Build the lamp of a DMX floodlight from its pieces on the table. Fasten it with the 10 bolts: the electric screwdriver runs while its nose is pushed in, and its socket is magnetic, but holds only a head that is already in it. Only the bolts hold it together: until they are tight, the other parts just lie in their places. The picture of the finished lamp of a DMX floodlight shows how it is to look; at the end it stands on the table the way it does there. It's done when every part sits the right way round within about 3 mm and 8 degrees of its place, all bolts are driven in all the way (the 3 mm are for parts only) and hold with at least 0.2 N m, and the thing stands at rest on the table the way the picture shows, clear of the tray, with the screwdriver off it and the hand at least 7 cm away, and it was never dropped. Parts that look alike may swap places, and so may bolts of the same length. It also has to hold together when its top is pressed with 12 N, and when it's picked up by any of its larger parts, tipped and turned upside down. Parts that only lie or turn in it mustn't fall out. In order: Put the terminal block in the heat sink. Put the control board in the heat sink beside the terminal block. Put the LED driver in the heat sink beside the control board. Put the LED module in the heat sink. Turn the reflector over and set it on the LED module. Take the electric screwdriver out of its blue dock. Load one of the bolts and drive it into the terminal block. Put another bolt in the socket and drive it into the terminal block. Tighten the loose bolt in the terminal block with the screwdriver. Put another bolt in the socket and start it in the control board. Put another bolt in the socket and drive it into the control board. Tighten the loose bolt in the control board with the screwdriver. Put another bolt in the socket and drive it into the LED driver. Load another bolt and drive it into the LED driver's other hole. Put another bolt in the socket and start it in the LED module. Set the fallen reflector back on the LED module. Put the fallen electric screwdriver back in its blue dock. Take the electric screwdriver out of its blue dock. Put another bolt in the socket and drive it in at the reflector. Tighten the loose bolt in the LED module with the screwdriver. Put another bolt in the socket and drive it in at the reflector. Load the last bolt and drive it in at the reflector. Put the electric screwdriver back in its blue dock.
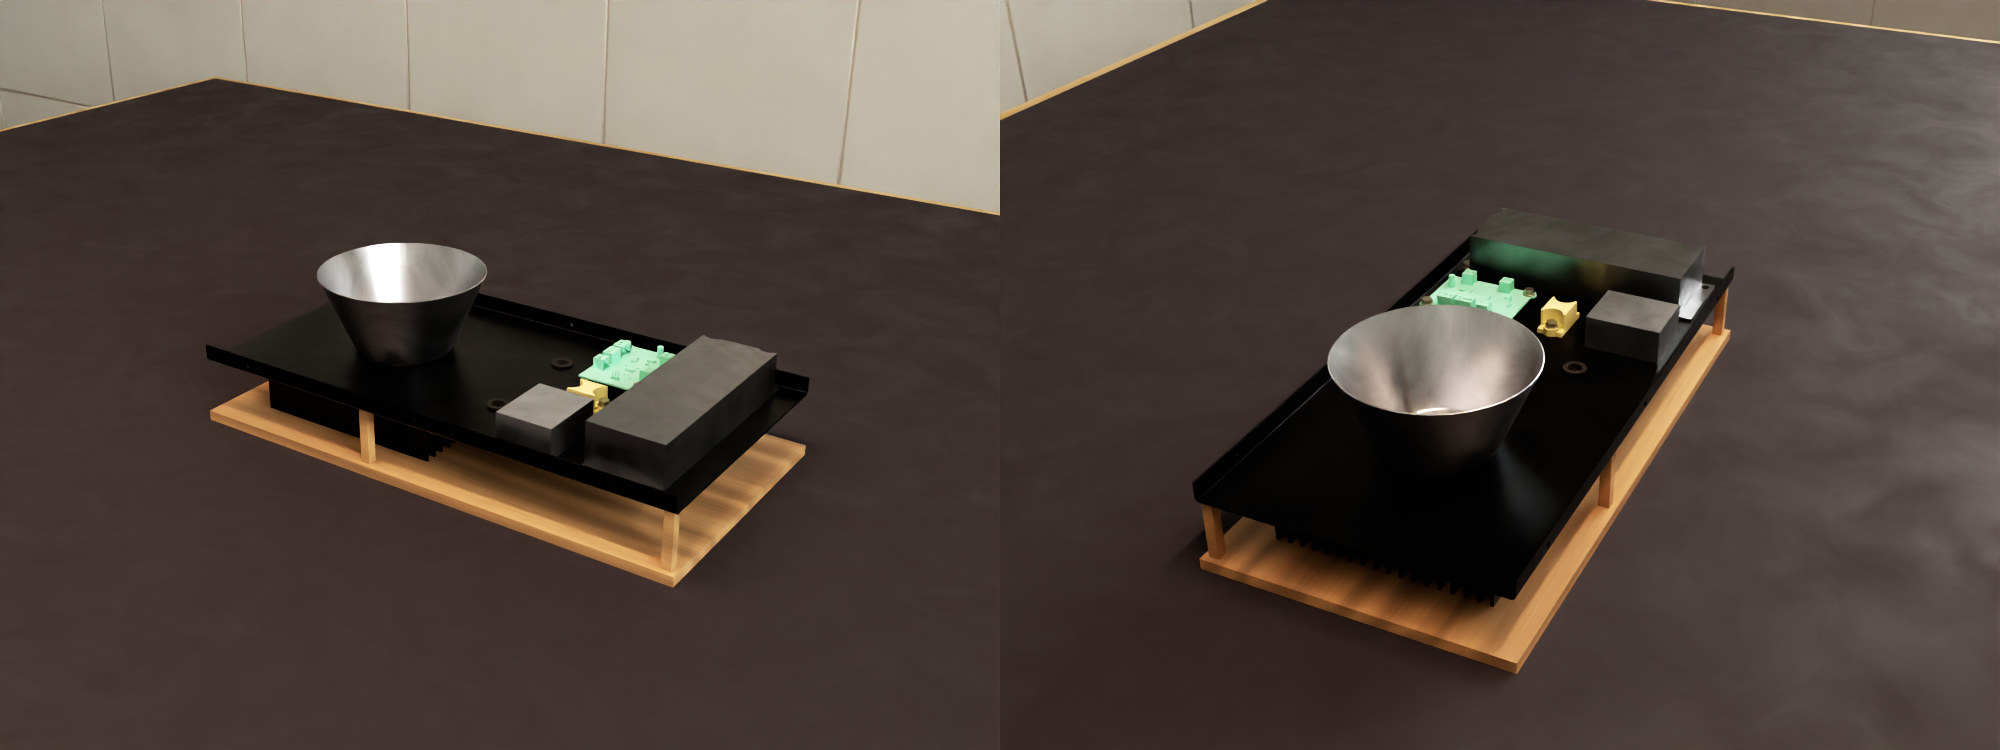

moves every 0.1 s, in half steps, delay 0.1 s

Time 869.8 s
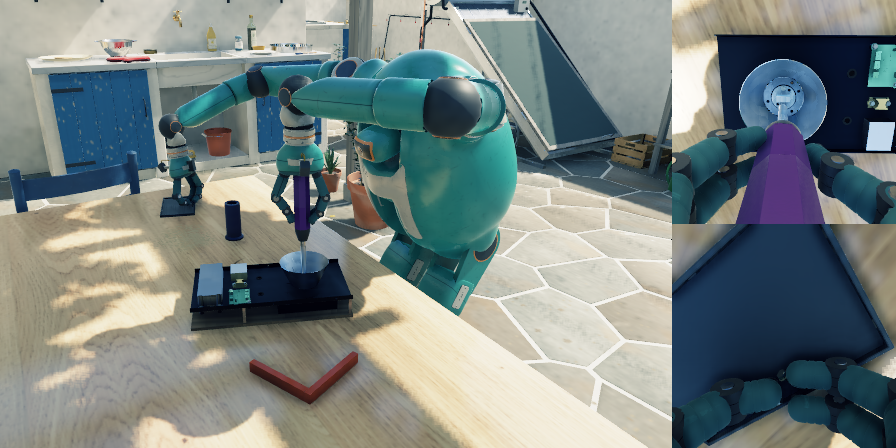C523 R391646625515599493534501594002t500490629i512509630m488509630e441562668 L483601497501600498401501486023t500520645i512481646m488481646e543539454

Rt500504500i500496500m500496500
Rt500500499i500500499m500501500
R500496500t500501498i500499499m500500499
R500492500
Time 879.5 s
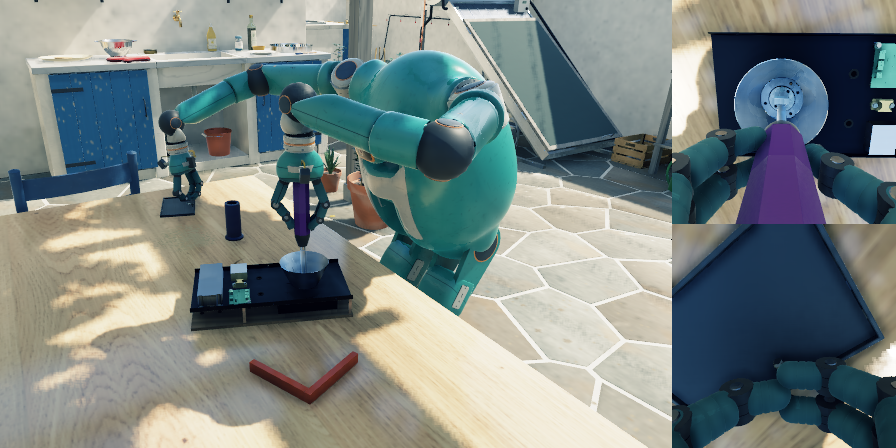C523 R391643625515599493534501594000t500495628i512504630m488504630e441561669 L483604497501600498401501486022t500520645i512481645m488481645e541555453

hold
hold
hold
hold
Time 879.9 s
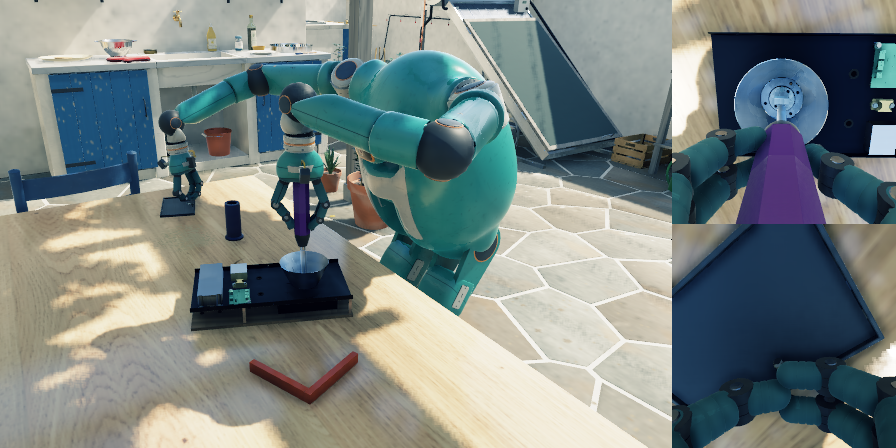C523 R391643625515599493534501594000t500495628i512504630m488504630e441561669 L483604497501600498401501486022t500520645i512481645m488481645e541555453

hold
hold
hold
hold
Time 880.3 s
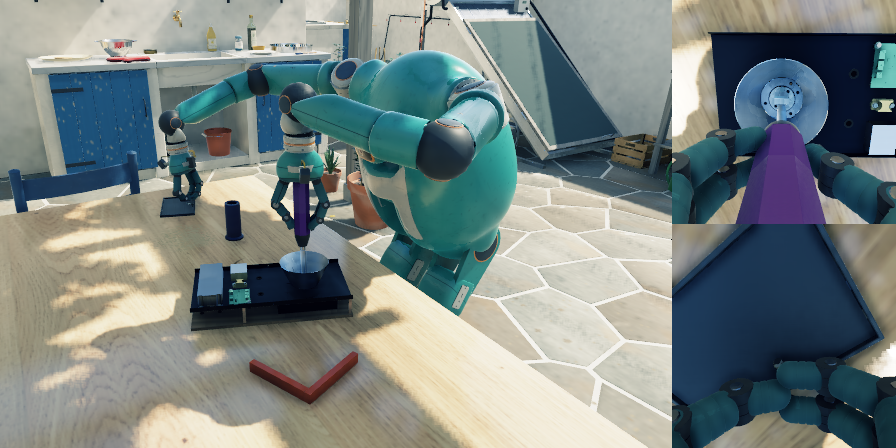C523 R391643625515599493534501594000t500495628i512504630m488504630e441561669 L483604497501600498401501486022t500520645i512481645m488481645e541555453

hold
hold
hold
hold
